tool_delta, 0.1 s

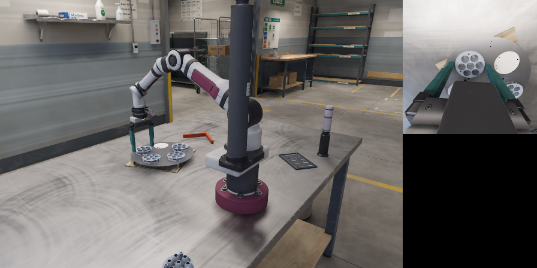R -257 456 1154, 0 100 1, 73 -1 69, 80. Camera 510, 0 33 94, 100 1 0

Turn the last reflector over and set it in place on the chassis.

R493489486501500500500
